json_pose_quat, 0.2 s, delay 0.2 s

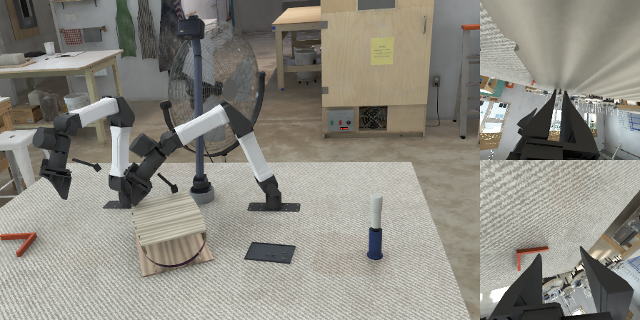R 352 -375 186, 51 -13 -85, 74 58 35, 69. L 282 -155 129, 32 -65 -69, 90 43 1, 14. Camera 1657 535 852, -91 -20 -37, -18 98 -8
{"right": {"position": [0.352, -0.375, 0.186], "rotation": [0.265, 0.454, 0.849, 0.064], "gripper": 0.069}, "left": {"position": [0.282, -0.155, 0.129], "rotation": [0.338, 0.492, 0.776, -0.206], "gripper": 0.014}}

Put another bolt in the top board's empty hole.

{"right": {"rotation": [0.266, 0.453, 0.849, 0.065]}, "left": {"position": [0.290, -0.134, 0.148], "rotation": [0.330, 0.468, 0.795, -0.201]}}
